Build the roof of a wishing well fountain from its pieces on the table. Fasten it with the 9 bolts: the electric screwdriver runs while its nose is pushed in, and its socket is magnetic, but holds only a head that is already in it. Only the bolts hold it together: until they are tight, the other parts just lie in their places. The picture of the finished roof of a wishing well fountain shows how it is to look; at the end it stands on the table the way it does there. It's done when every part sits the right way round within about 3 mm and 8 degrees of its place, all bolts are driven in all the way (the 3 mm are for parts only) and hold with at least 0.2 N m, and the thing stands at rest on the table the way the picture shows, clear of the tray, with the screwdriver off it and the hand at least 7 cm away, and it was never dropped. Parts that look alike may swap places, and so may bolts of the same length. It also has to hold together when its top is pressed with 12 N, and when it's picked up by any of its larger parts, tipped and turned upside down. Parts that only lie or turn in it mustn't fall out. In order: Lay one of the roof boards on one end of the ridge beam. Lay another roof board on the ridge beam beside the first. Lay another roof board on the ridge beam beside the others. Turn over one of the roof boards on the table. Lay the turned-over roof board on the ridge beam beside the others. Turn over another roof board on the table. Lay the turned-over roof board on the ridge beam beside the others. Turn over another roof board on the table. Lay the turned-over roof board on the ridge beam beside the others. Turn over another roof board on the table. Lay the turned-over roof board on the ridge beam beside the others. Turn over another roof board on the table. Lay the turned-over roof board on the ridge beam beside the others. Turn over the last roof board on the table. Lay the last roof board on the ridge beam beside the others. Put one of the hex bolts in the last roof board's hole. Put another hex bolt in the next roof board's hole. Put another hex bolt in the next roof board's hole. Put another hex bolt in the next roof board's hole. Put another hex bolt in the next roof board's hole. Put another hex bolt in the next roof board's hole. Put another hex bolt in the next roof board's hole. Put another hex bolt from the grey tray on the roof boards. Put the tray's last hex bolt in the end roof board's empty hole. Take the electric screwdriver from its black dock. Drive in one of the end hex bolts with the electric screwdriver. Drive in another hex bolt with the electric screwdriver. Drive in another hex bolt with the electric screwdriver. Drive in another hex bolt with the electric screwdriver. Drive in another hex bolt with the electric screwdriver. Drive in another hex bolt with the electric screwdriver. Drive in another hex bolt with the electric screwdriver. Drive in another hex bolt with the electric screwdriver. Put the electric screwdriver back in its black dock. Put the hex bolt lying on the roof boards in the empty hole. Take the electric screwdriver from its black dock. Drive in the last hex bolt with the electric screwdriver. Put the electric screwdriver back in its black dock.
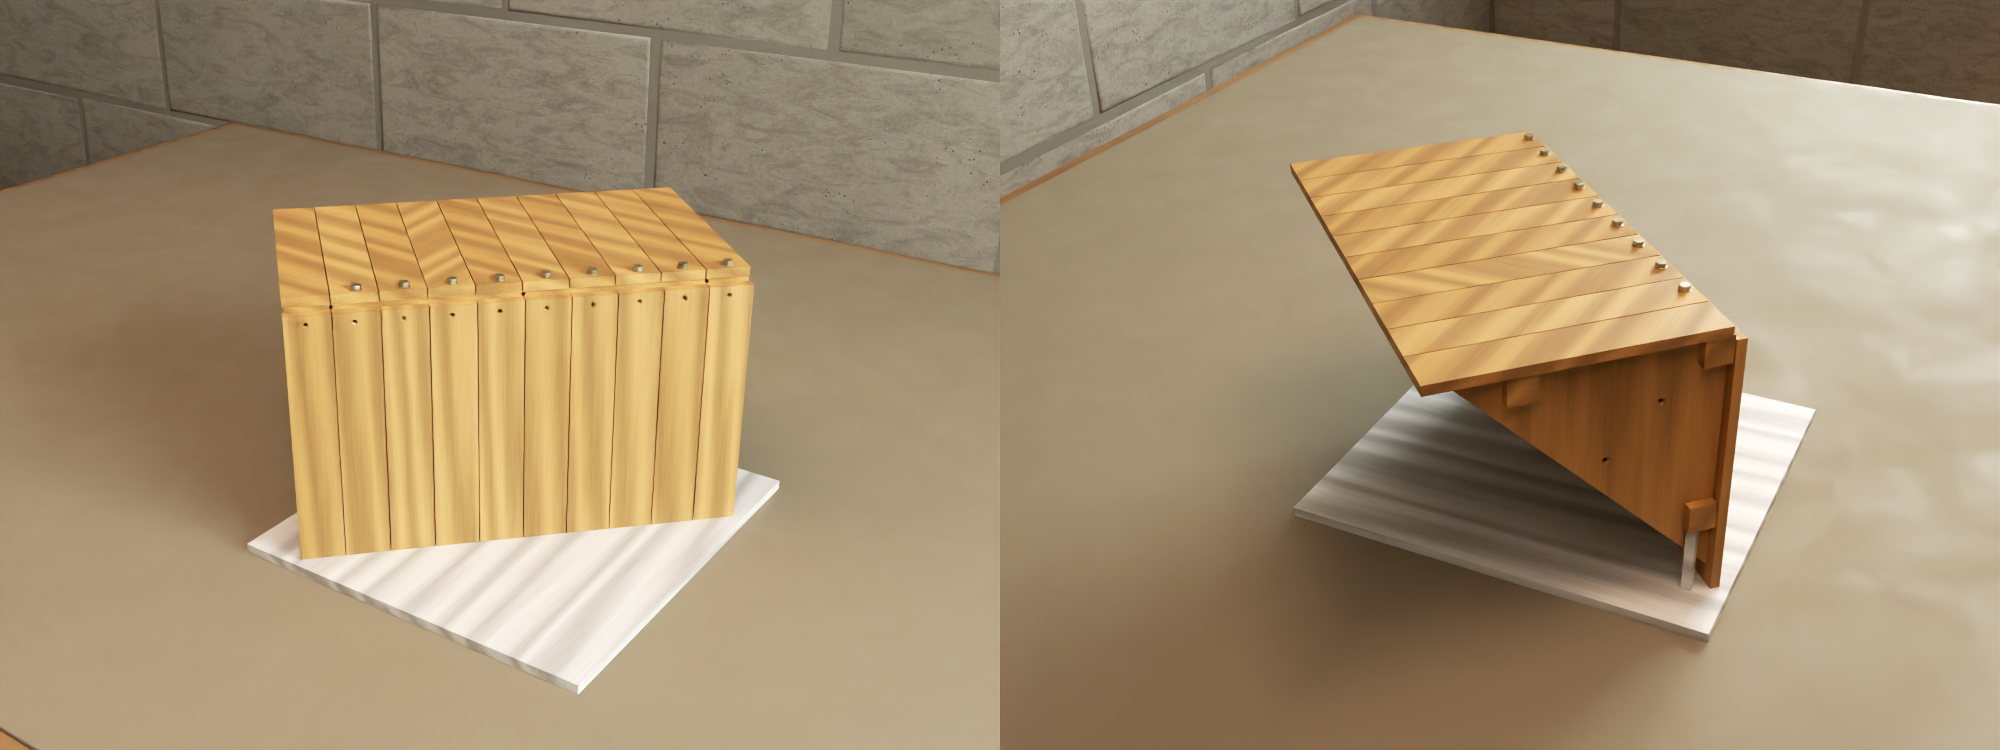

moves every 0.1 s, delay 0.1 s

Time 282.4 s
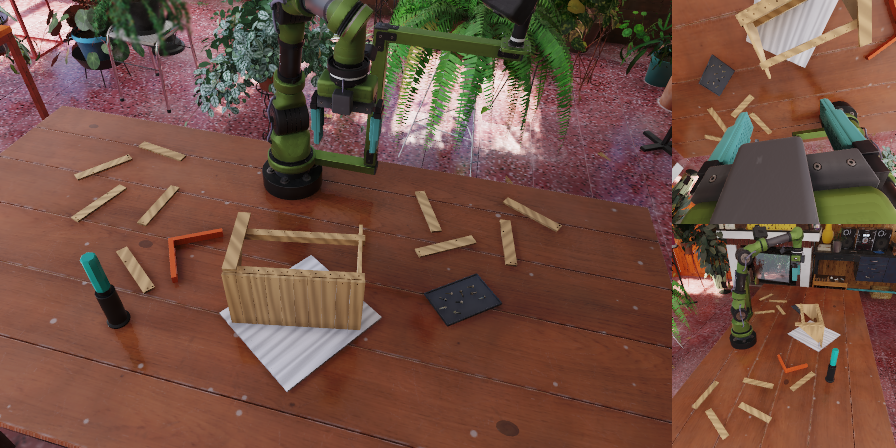C544 R509628436501600500403501525094e482590506

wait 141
R502499502
R506497506500499500500
R513500512500497500493
R520513518500496500500
R525527523500495500488
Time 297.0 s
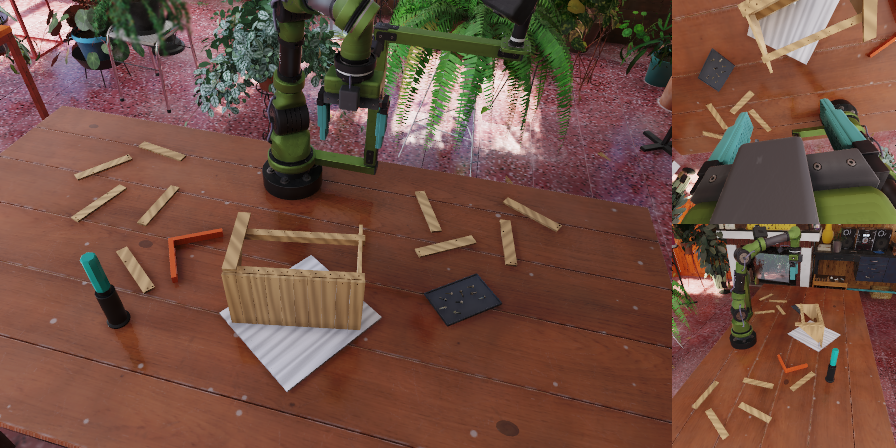C544 R514629442501600500402501522094e481589510

R527534525500494500500
R528536525500495500485
R529536525500495500500
R530536525500494500495
R529536524500494500500
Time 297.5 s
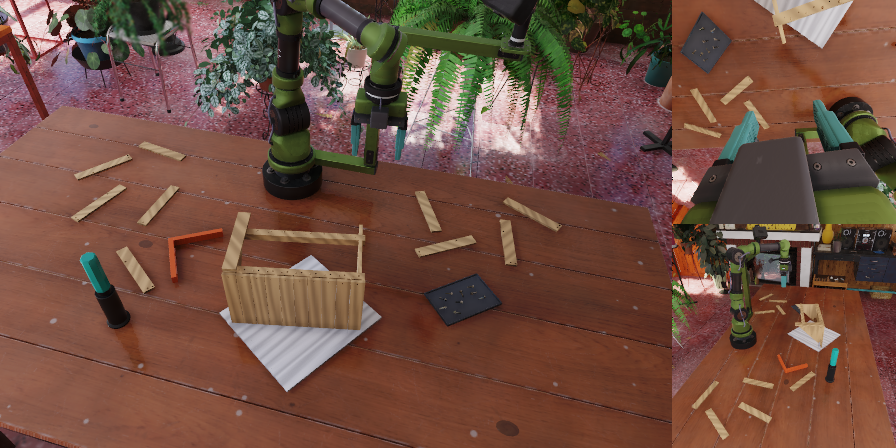C544 R529649456500600500401500511071e480588516

R527536524500495499495
R527536525500495499500
R527537525500494500495
R527537524500494500500
R527537525500495500495
